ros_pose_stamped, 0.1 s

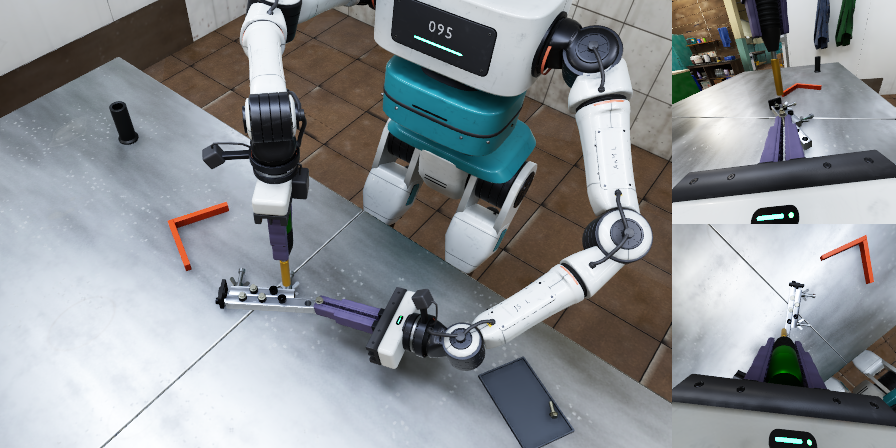R 579 -14 984, 0 0 -100, -85 -53 0, 36. L 564 57 839, 17 -96 -24, -98 -18 1, 5. Base. Camera 1000 405 1723, -52 -38 -76, -60 80 1
right_pose: {position: {x: 0.5787, y: -0.0138, z: 0.9844}, orientation: {x: 0.873, y: -0.487, z: 0.001, w: 0.001}}
right_gripper: {position: 0.0362}
left_pose: {position: {x: 0.5637, y: 0.0569, z: 0.8392}, orientation: {x: 0.607, y: -0.501, z: 0.470, w: 0.399}}
left_gripper: {position: 0.0047}
base: {forward: 0.0000, left: 0.0000, turn_left: 0.000}

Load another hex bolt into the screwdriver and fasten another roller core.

right_pose: {position: {x: 0.5784, y: -0.0139, z: 0.9856}, orientation: {x: 0.873, y: -0.487, z: 0.001, w: 0.001}}
right_gripper: {position: 0.0000}
left_pose: {position: {x: 0.5692, y: 0.0214, z: 0.8381}, orientation: {x: 0.594, y: -0.495, z: 0.484, w: 0.410}}
left_gripper: {position: 0.0000}
base: {forward: 0.0001, left: 0.0000, turn_left: 0.000}
